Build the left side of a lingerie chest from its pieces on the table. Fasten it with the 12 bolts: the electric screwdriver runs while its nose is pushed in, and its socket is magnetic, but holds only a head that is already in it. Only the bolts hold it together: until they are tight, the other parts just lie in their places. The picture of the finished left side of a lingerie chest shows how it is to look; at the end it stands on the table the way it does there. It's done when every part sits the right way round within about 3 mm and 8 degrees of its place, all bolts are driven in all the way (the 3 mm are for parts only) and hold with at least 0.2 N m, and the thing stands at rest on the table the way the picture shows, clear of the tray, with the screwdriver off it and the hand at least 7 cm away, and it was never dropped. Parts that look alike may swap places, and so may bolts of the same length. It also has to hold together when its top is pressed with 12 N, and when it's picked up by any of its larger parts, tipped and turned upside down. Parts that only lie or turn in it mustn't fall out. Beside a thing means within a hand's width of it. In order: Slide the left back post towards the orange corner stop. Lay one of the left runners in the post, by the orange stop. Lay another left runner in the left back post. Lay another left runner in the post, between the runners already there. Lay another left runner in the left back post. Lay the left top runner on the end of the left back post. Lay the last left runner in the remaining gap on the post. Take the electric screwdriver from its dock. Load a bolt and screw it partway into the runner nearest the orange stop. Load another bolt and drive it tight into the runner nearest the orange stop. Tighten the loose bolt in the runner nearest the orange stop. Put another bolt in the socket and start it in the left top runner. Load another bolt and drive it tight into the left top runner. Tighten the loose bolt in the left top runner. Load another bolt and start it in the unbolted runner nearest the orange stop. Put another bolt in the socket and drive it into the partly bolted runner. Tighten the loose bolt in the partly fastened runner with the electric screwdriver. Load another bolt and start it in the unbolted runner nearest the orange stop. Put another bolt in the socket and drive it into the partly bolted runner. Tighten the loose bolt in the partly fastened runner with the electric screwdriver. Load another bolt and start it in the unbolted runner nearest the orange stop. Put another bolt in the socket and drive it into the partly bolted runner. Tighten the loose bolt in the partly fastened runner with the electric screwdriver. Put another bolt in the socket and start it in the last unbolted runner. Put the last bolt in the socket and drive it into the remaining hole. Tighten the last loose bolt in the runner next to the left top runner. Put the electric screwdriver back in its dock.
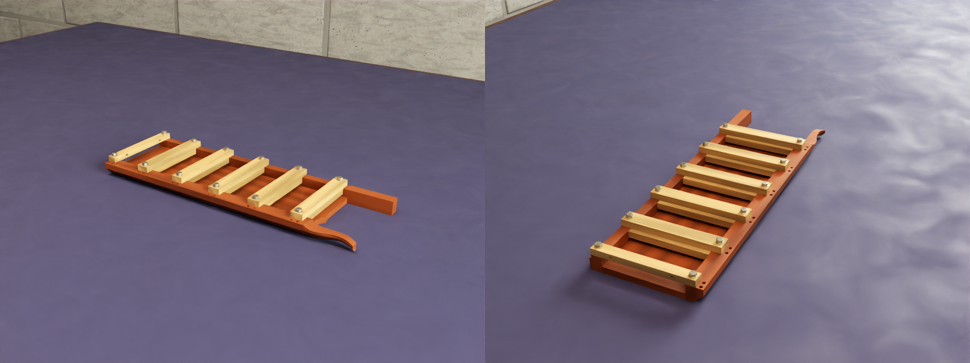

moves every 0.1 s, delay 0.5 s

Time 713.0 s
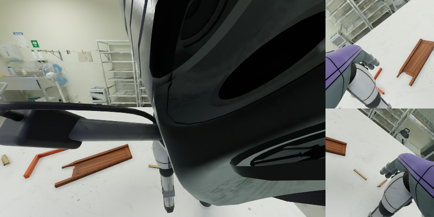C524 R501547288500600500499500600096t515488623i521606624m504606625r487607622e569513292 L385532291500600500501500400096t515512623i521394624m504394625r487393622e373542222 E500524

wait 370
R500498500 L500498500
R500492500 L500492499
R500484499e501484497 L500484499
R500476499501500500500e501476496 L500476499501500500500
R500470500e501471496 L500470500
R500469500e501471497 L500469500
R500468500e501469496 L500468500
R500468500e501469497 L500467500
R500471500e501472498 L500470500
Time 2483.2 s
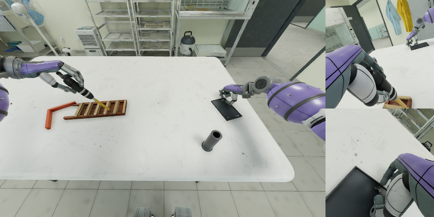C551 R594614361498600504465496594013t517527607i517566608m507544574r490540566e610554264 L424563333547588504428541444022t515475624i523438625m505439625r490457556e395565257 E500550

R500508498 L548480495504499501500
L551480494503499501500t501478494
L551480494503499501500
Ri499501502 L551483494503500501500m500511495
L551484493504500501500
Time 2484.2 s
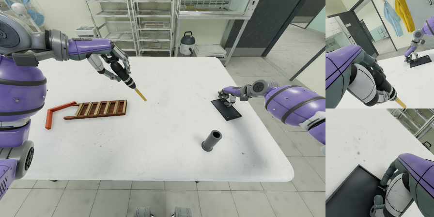C551 R590622363498600505464495593013t517527607i518566606m507544574r490540566e607561267 L473550328541590515428542446022t515475625i523438625m505439625r490457556e405573270 E500550

Ri499502504 L529488496
L522489497
L514493499
Ri499503503 L507496500
hold
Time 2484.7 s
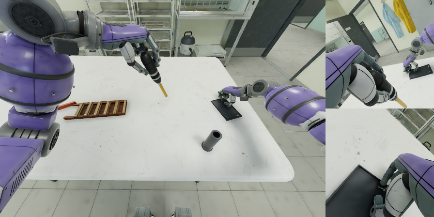C551 R593616361498600505465494594013t517527607i517566607m507544574r490540566e609555264 L496537324540590519427543447022t515475625i523438625m505439625r490457556e417564281 E500550

hold
hold
hold
Ri499504503 L500500501
hold
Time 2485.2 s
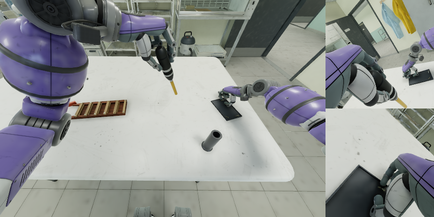C551 R593616361498600505465494594013t517527607i517566608m507544574r490540566e609555264 L504534323539590520427543448022t515475625i523438625m505439625r490457556e424560288 E500550

hold
hold
hold
hold
Ri499504503
hold
hold
hold
hold
hold
Ri499505503
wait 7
Rt500502500i500500502
R500506499t500505500i500496501
R500505499
R500504498i500495500
Rt500502500i500495500
Ri500495500
Rt500502500
Rt500502500i500495500
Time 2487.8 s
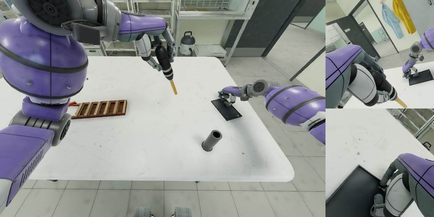C551 R593616361498600505465495594008t517531607i518564608m507544574r490540566e609555264 L504534323539590520427543448022t515475625i523438625m505439625r490457556e424560287 E500550

Rt500503500i500495500
Rt500503500
Rt500503500i501495500
R500503500t500503500
R500505500t500503500 Lm501510496
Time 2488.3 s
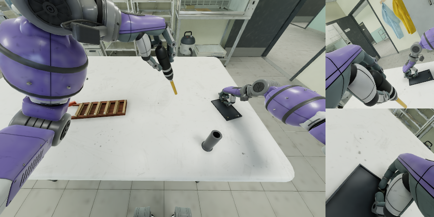C551 R593616361498600504465496594002t517534607i518558608m507544574r490540566e609555264 L504534323539590520427543448022t515475625i523438625m505439625r490457556e424560287 E500550

R500506499t500504500
Rt500500499i500499499
R500507498t500502498i500497498m500500499r500500499
R500507499t501504497i501494497m500500497r500500497 Lm499511495
hold
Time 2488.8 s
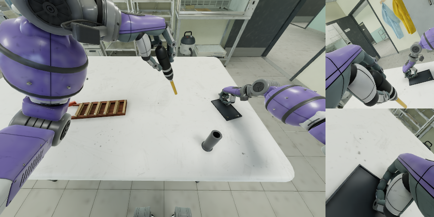C551 R593616361498600504465495594000t517538607i519552608m507544574r490540566e609555264 L504534323539590520427543448022t515475625i523438625m506439625r490457556e424560287 E500550

Rm500500497r500500497
R500505498m500500497r500500497
R500503498m500500497
R500497498m500500497r500500497
R500490498m500500497r500501497
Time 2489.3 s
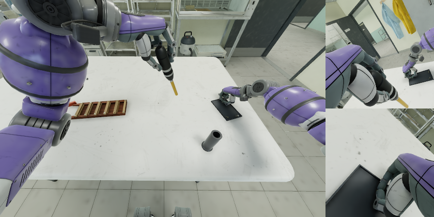C551 R593616361498600505465495594000t518539606i519551608m507544572r490540563e609556264 L504534323539590520427543448022t515475625i524438625m506439626r490457556e424560287 E500550

R500490496500494500500m500500497
R500495493500486500500m500500497r500501498
R500499491500482500500m500500497r500501498
R499500491500482500500
R500500491500482500500m500501498r500501499 Lt502478493
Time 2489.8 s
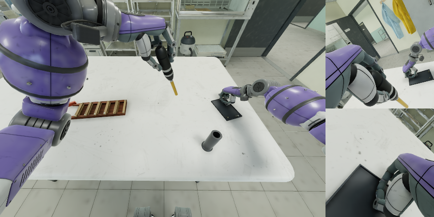C551 R593616360498600504465496594000t518539606i520551608m507544568r490540560e609555264 L504534323539590520427543448022t515475625i524438625m506439626r490457556e424560287 E500550

R500500490500481500500r499501499
R500500491500482500500
R501501491499482500500
R501500491499482500500
R501500491500481500500e494495511 Lt502478494
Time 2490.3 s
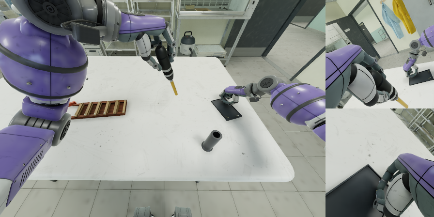C551 R593613356498600503443496582000t518539606i520551608m507544564r490542556e610555264 L504534323539590520427543448022t515475625i524438625m506439626r490457556e424560287 E500550

R500500491500481500500
R500500492500482500500
R500499491499483500500i501495496
R500499491499482500500
R500500491500482500500
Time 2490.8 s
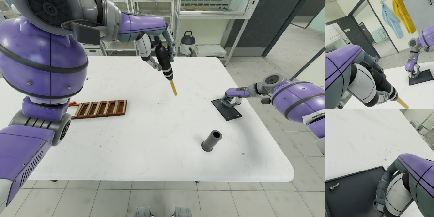C551 R593614351497600502417496556000t518538606i520551608m507545563r489543556e607555268 L504534323539590520427543448022t515475624i524438625m506439626r490457556e424560287 E500550

R500501492500483500500
R500503495499488499500
R499504498
R500505499
R501505499t500503498i500496497 Lt503478494
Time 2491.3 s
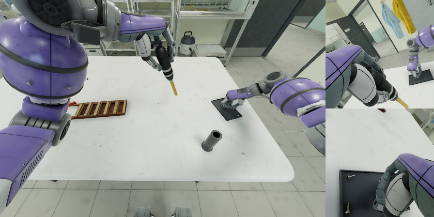C551 R593613346496600501404496527000t518539606i520551608m507545563r489543556e602553274 L504534323539590520427543448022t515475624i524438625m506439626r490457556e424560287 E500550

R500504500t500501499i500498499
Rt500499500i500501500
Rt500499500
Rt500498500i500503500
Rt500495500i500507500m500499502r500499502 Lt501477494
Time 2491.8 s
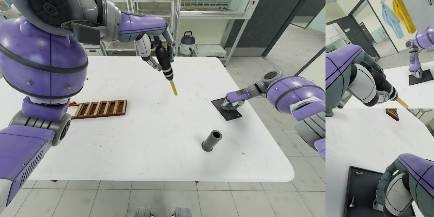C551 R593615345496600500401496517000t518538606i520551608m507545563r489543556e599553277 L504534323539590520427543448022t515475624i524438625m506439626r490457556e424560287 E500550

Rt500493500i499510500m500499506r500499505
Rt500496500m500498507
Ri499504500m500499507r501499505
Ri499501500m499500506r501499505
Rr501499505
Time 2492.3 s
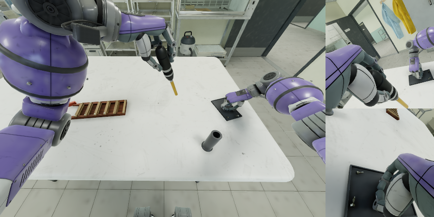C551 R593616345496600500401497517000t518537606i520553608m507545563r489543556e599553278 L504534323539590520427543448022t516475624i524438625m506439626r490457556e424560287 E500550

hold
Rm500500501
hold
Rm500500501
hold
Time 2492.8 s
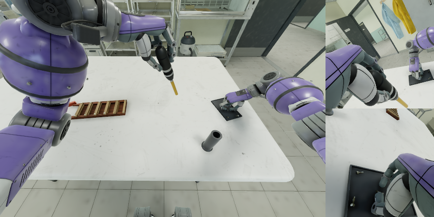C551 R593616345496600500401497517005t518532606i518562608m506543573r490541564e599553278 L504534323539590520427543448022t516475625i524438625m506439626r490457556e424560287 E500550

hold
hold
hold
Lt500478493
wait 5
Lt502478494
hold
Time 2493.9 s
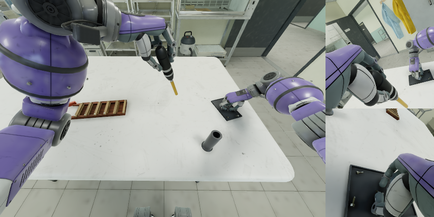C551 R593616345496600500401497517005t518532606i518562608m506543574r490541566e599553278 L504534323539590520427543448022t515475625i524438625m506439626r490457556e424560287 E500550

hold
Lm499511495
hold
hold
hold
hold
